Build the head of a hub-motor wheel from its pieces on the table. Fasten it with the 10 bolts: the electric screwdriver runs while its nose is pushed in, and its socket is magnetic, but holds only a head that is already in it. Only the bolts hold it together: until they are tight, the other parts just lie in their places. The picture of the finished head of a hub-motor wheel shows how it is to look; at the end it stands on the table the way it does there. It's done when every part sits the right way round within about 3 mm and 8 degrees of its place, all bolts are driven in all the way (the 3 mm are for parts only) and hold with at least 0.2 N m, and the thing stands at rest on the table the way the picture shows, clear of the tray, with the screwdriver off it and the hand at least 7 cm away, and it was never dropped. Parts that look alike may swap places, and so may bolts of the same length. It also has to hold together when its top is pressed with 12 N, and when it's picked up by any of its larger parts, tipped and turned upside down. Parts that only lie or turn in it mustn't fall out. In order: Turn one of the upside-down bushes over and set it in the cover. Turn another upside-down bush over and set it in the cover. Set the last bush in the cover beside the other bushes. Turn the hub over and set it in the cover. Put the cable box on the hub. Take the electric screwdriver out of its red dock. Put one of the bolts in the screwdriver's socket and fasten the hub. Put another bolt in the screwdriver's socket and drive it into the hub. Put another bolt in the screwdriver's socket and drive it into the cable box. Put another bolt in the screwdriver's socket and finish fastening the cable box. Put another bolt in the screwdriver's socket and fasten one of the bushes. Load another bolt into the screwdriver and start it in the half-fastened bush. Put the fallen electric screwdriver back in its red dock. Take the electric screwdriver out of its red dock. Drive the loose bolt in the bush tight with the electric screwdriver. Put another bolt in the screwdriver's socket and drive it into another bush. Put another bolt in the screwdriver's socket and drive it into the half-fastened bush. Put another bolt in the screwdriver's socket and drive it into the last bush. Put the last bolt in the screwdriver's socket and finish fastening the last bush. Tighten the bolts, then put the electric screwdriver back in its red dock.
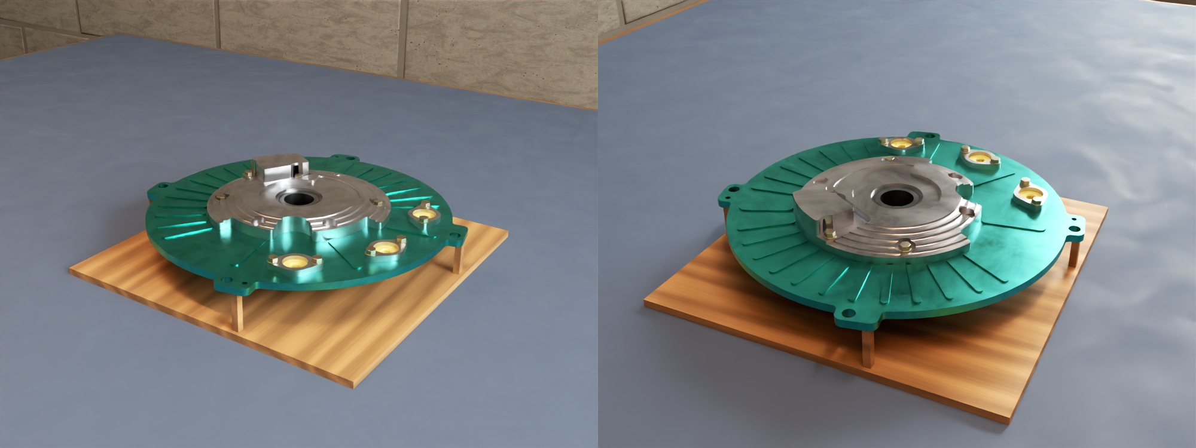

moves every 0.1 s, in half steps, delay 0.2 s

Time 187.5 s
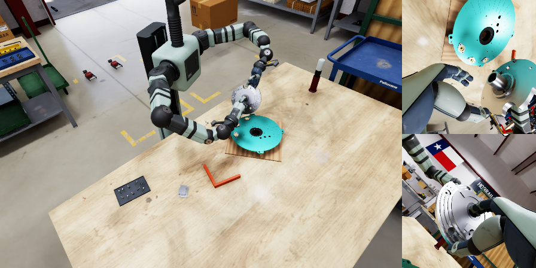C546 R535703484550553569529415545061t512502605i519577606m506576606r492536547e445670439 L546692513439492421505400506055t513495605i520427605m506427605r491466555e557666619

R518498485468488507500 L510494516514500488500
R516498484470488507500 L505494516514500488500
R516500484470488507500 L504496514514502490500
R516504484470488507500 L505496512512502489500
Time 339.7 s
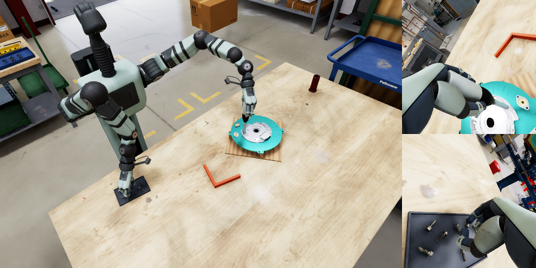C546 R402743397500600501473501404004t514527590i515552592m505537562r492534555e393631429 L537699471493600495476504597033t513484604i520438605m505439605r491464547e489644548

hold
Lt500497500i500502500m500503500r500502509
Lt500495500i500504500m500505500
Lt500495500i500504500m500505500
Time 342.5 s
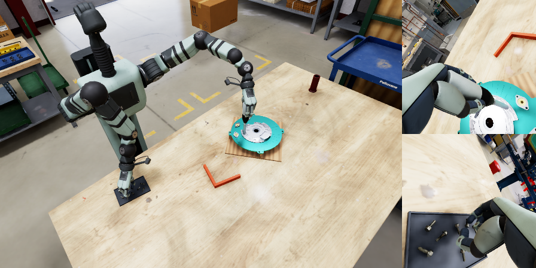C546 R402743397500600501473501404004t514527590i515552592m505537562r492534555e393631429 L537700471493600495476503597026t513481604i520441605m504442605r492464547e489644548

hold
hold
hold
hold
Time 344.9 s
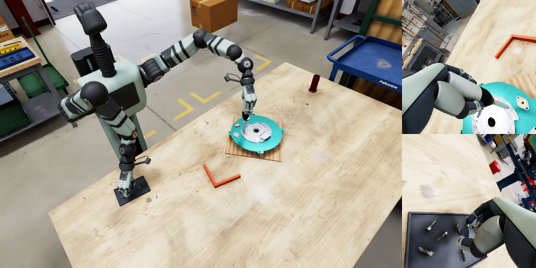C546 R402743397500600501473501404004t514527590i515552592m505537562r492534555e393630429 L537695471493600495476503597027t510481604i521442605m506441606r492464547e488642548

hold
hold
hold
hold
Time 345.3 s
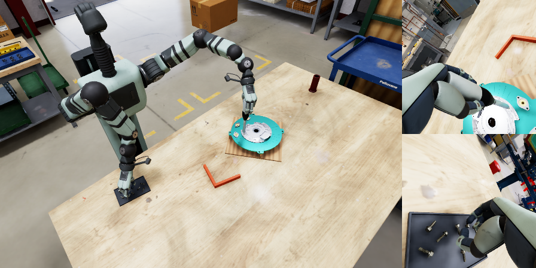C546 R402743397500600501473501404004t514527590i515552592m505537562r492534555e393630429 L537695471493600495476503597027t511481604i521442605m506441606r492464547e488642548

Lt505470489
hold
hold
Li497513496
hold
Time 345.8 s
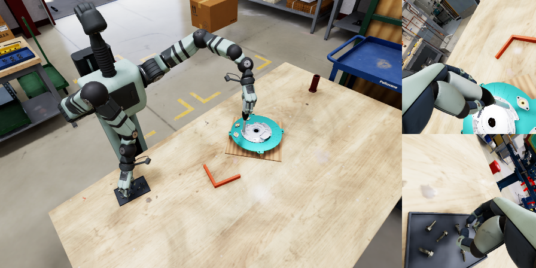C546 R402743397500600501473501404004t514527590i515552592m505537562r492534555e393630429 L537695471493600495476503597027t512481604i521442605m506441606r492464547e488642548

R496502501
R496508501
R494514500 Lt505470489
R493518502
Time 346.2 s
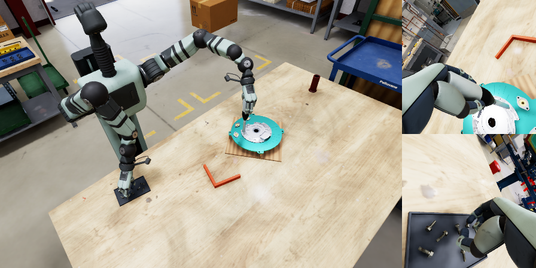C546 R402744397500600501473501404004t514527590i515552592m505537562r492534555e393631429 L537695471493600495476503597027t512481604i520442605m506441606r492464547e488642548

R495518503
R496514501 Lt503470489
R496510501
R497508501
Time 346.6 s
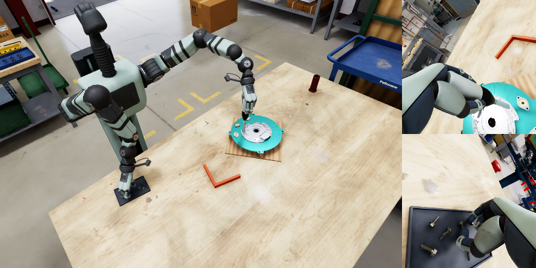C546 R402747397500600501473501404004t514527590i515552592m505537562r492534555e395634428 L537695471493600495476503597027t514481604i520442605m506441606r492464547e488642548

R497504501
R497502501
hold
Lt502470489
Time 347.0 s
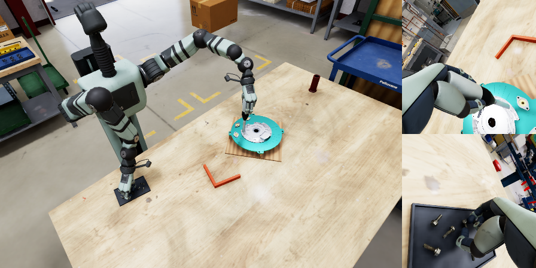C546 R401749397500600501473501404004t514527590i515552592m505537562r492534555e396636427 L537695471493600495476503597027t514481604i520442605m506441606r492464547e488642548

hold
Rt500503500i500497500
Rt500503499i500498499
Rt501505498i501496498m500500498r500500498
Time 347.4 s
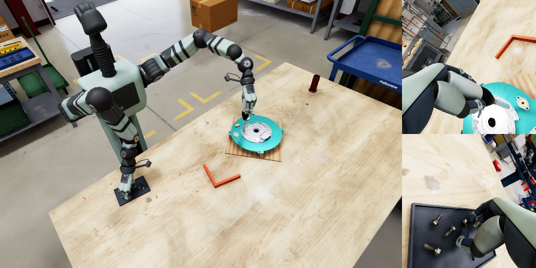C546 R401749397500600501473501404003t514528590i515551591m505537562r492534555e396636427 L537695471493600495476503597027t514481604i520442605m506441606r492464547e488642548

Rt501506497i501495497m500500497
R498500499i501496498r500500497
Rt500504499i500497499m500500497
Rr500500498
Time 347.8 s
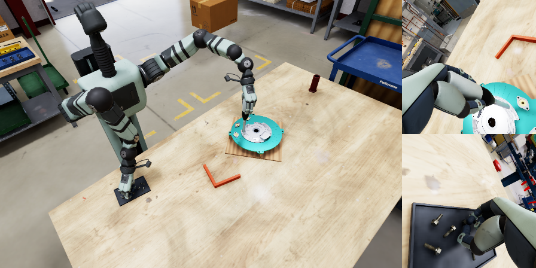C546 R401749398500600501473501404000t515533588i516547589m505537560r492534554e396636427 L537695471493600495476503597027t514481604i520442605m506441606r492464547e488642548

Rt500503499i500497499m500500497r500500498
R497502501t501504499r500500498
Ri501496499m500500497r500500498
Rr500500498
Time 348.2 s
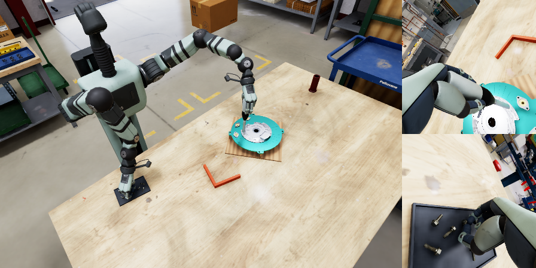C546 R402749397500600501473501404000t515534589i516547590m505537557r492534551e396636427 L537695471493600495476503597027t514481604i520442605m506441606r492464547e488642548

Rt500503499m500500498r500501498
Rt500504498i500496498m500501498r500501498
hold
Rr500501499 Lt502470489
hold
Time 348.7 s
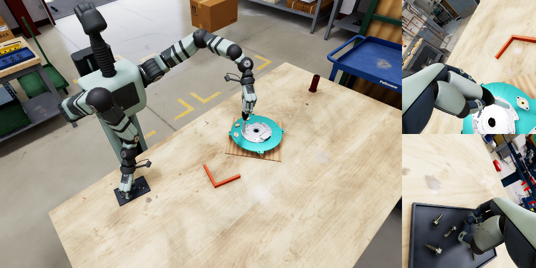C546 R402749398500600501473501404000t515534589i516546590m505537554r492535548e396636427 L537695471493600495476503597027t514481604i520442605m506441606r492464547e488642548

hold
Li498513496
hold
Rt500507497i501493497e506502508
Rt501508496i502492496
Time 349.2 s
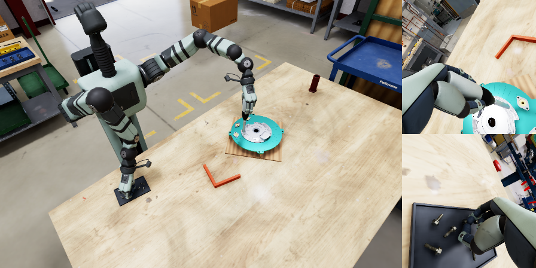C546 R402749398500600501473501404000t515534589i516546590m505538553r492536547e396636427 L537695471493600495476503597027t513481604i520442605m506441606r492464547e488642548

Rt501508496i502491496
Rt501507497i501492496
R496500499t501505498i498494497
Rt501502500i497498499m500500501r500500501
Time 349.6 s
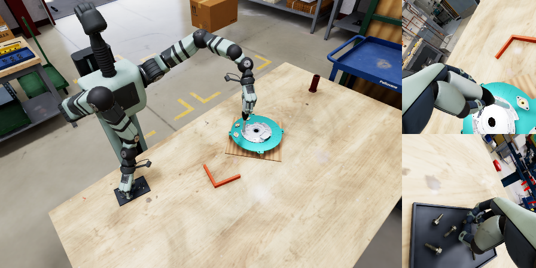C546 R402749398500600501473501404000t515535589i520545590m505538553r492536547e397636429 L537695471493600495476503597027t513481604i520442605m506441606r492464547e488642548

Rt502501500i499498499m500499503r500499502
Rr500499503
Rm500500503r500499503
Rm500500502
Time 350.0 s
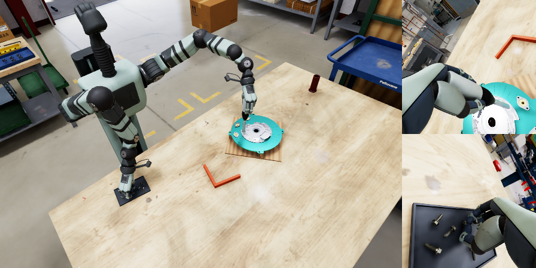C546 R402749398500600501473501404000t514535589i516546591m505537554r492536548e396636428 L537695471493600495476503597027t513481604i520442605m506441606r492464547e488642548

hold
Rm500500501
hold
hold
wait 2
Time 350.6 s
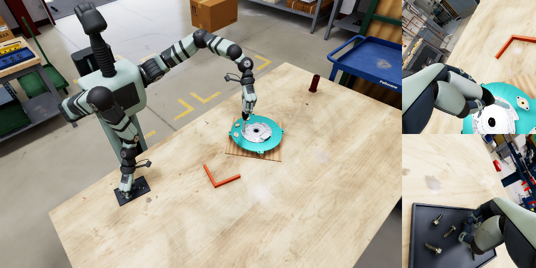C546 R402749398500600501473501404000t514534589i516546591m505537558r492535551e396636428 L537695471493600495476503597027t513481604i520442605m506441606r492464547e488642548

hold
hold
Rt502502500
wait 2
R498496499t501503499i500497498 L496492499
R497490501t501504499i501496498e490496491 L496488499
R503476503501500496500t501505498i501495497m500500499e476484482 L494482498
